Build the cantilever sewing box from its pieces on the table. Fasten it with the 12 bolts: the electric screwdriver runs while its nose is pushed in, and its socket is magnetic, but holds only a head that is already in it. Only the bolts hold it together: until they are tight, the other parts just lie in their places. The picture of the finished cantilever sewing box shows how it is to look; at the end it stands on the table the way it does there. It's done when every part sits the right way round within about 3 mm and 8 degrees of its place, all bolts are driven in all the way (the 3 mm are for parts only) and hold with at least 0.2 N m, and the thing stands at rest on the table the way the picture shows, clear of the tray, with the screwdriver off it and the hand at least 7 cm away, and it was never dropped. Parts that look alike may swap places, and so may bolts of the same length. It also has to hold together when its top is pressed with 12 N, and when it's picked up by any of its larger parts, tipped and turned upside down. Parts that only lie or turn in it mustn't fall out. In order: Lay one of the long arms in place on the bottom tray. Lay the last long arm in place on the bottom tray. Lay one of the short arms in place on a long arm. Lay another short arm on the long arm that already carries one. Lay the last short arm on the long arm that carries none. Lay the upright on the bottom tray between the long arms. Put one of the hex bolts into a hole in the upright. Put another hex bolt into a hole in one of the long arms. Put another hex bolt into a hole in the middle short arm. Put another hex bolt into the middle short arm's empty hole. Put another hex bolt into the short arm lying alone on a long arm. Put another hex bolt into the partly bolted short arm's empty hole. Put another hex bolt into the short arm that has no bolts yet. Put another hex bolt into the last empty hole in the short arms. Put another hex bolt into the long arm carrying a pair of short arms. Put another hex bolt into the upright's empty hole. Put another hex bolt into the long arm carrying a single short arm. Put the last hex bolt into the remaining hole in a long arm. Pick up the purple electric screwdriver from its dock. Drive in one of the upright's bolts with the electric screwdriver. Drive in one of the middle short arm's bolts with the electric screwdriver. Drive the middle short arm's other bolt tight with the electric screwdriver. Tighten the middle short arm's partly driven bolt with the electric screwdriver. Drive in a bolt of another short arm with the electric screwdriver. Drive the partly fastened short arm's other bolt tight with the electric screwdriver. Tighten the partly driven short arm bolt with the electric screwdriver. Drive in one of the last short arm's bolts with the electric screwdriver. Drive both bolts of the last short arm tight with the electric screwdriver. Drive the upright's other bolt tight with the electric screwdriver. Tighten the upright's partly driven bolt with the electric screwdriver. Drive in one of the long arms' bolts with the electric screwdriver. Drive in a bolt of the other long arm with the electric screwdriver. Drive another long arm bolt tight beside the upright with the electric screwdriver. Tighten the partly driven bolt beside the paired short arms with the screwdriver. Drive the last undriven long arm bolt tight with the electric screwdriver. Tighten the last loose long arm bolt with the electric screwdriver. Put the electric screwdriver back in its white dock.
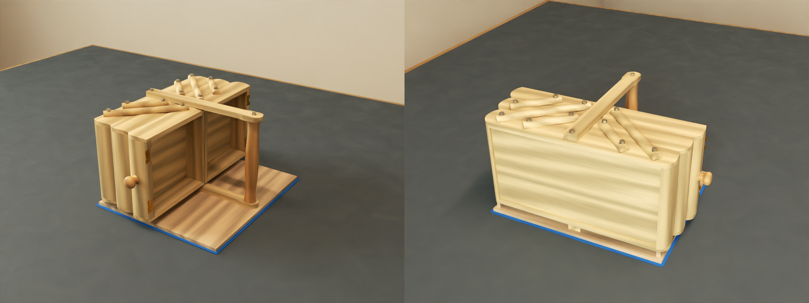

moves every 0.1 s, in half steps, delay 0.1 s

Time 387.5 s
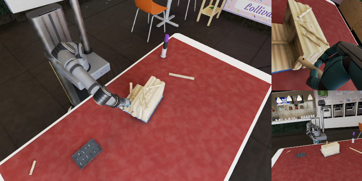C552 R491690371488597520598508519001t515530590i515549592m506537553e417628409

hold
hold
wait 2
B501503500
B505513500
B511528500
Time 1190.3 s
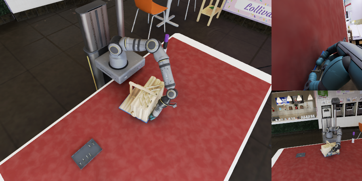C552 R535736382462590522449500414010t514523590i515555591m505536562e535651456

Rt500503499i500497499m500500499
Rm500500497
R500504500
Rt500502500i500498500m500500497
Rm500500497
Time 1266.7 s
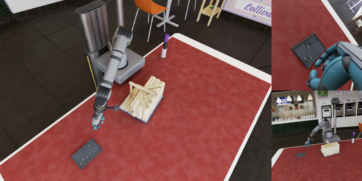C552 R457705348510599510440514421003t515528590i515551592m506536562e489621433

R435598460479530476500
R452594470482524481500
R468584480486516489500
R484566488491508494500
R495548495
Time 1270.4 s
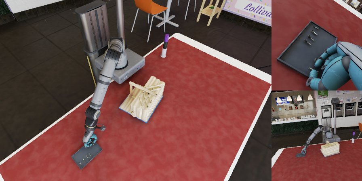C552 R445735334527596490426514434002t515528590i515551592m506536562e476642417

hold
Ri500501500
R500502500
R502504500
R502506500
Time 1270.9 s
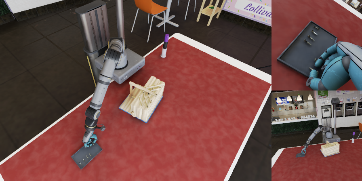C552 R445735334527596490426514434003t515528590i515551591m506536562e476642417

R502506500
R498508500500500500500
R497508497i500501501
R495508495
R494506492i499502502
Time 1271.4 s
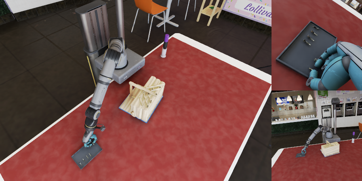C552 R445735334527596489426513434002t515528590i516549590m506536562e475642417

R494506492i499503503
R493506494i499504503
R497506497
R499506498t500502500i499502503
Rt500502499i500500501
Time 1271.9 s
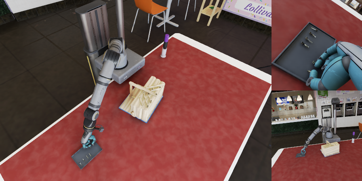C552 R443735333527596489426513434002t515528590i515549590m506536562e474644416

Rt500503499i500498500m500500498
Rt500503499m500500497
hold
Ri500500501m500500497
Rt500501500i500500501m500500497
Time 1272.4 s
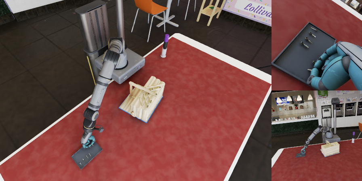C552 R443735332527596489426513434000t515532589i516546590m506536559e474644416

Rt500501500
R504506501t500502500i500500501m500500498
hold
Ri500500501
R502508500i500500501m500501499
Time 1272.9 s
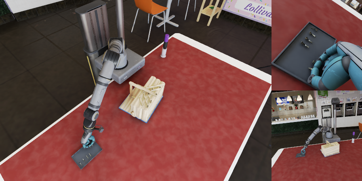C552 R443735332527596489426513434000t515533590i516544589m506537556e474644416

Rt500501499
hold
Rt500502499
hold
hold
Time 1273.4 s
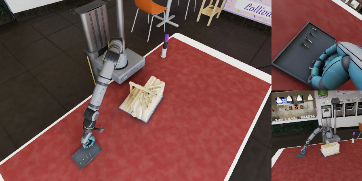C552 R443735332527596489426513434000t515534589i517543589m506537555e474644416

hold
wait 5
R504506501t500501500
R504498501
R504486501m500500501
R502476499
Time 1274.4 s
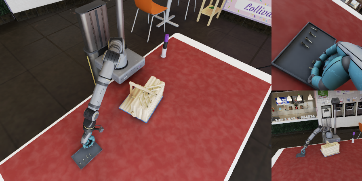C552 R443735332527596489426513434000t515534590i516544589m506537555e474644416

R500502500
Rm500499501
hold
hold
hold
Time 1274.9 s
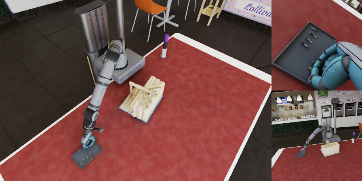C552 R443735332527596489426514434000t515534590i516545590m506537557e474644416

hold
hold
Rm500500501
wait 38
R502488500
R502472499
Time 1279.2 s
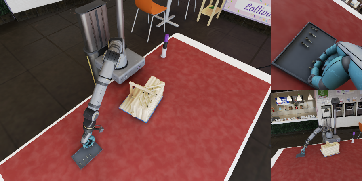C552 R443735332527596489426514434000t515534590i516545590m506537558e474644416

R518458494497498503500t500499500i499501501m500500501
R538454486492496508500t500497500i499503501m500500503
R565460476489492514500t500495501i499505501m500500504
R585472469486490517500t500495501i499505501
R599486464484490517500
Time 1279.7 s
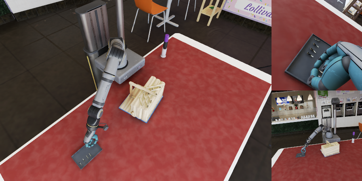C552 R451727330522596485428506431000t515531590i515548591m506536561e480639418

R604498461484490517500
R595508463484490515500i500501500
R580518467487490513500
R556524478489494512500
R536528488492496508500
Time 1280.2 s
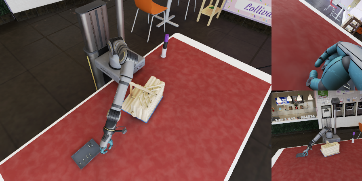C552 R471728321512596476433490426003t515528591i515551592m506536562e497646420

R520522494
R507512497
hold
hold
hold
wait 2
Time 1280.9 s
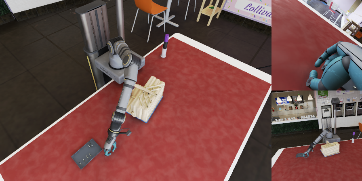C552 R474731320510596473435486426003t515528591i515551592m506536562e502652420

B497496500
B491486500
B482473500
B474461500
B469454500
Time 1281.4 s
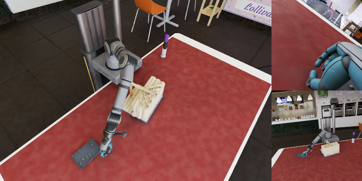C552 R466731318510596473435486426003t515528591i515551592m506536562e495652418

B467450500
B467450500
B469454499
B474461499
B482472500
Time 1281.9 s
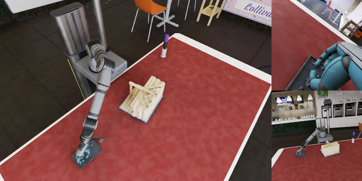C552 R436731311510596473434486426003t515528591i515551592m506536562e467652411

B490485500
hold
hold
R502500500
hold
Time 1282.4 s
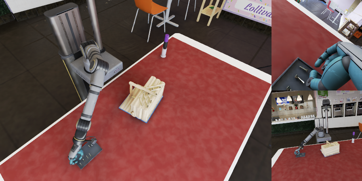C552 R430731309510596473435486426003t515528591i515551592m506536562e458652409

hold
hold
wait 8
Re490492498
hold
Re481486495
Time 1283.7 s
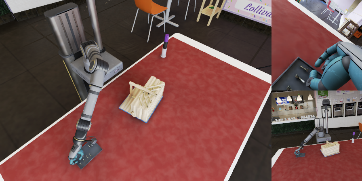C552 R430731309510596473434486426003t515528591i515551592m506536562e457652409

hold
Re479486495
Re479486495
hold
Re478488497
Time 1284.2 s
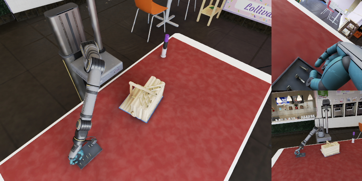C552 R430731309510596473434486426003t515528591i515551592m506536562e453649408

Re476488496
Re472486495
Re472488495
hold
hold
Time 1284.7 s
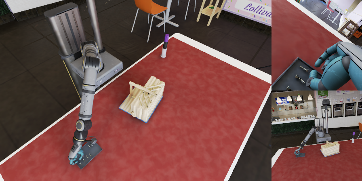C552 R430731309510596473434486426003t515528591i515551592m506536562e448646407

hold
hold
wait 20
R506502493
R512508484
R515516481
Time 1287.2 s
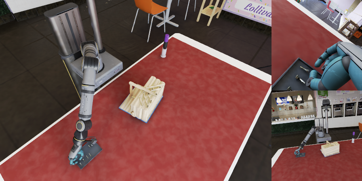C552 R431731308510596473435486426003t515528591i515551592m506536562e447646407

R514522485
R510518492
R505510497
hold
hold
